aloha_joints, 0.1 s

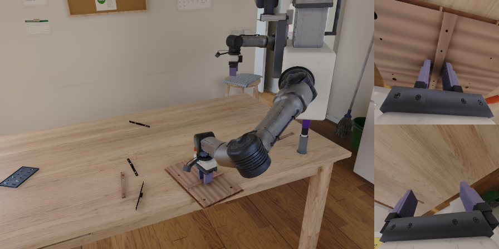R joints 136 88 -125 133 99 -97 45, 330 -401 291, 0 0 -100, 0 -100 0, 94. L joints 59 66 -90 122 -116 73 -75, 372 313 31, 0 0 -100, 71 -70 0, 28. Torso joints 466. Base. Camera 176 1302 763, 23 -87 -43, -97 -24 -4
[1.033, 1.157, -1.574, 2.132, -2.028, 1.278, -1.306, 0.30, 2.379, 1.532, -2.187, 2.319, 1.722, -1.690, 0.784, 1.00, 0.466, 0.000, 0.000, 0.000]

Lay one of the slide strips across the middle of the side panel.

[1.033, 1.155, -1.575, 2.129, -2.029, 1.277, -1.306, 0.01, 2.379, 1.532, -2.187, 2.318, 1.722, -1.690, 0.785, 1.00, 0.466, 0.000, 0.000, 0.000]
